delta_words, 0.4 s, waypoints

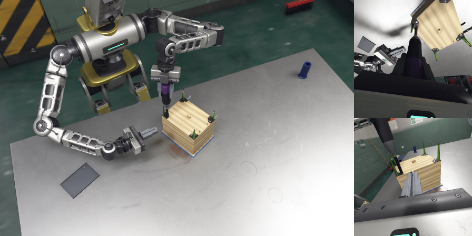R -108 1215 775, 85 9 52, 53 1 -85, 2. L -56 1076 862, -3 95 -31, 99 -1 -12, 34. Base. Camera 2148, -1 82 57, 100 1 0

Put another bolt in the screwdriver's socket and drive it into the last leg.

R right 0 tipaway 0 close 1 L left 8 up 42 near 16 tipaway 0 close 10 B500500500
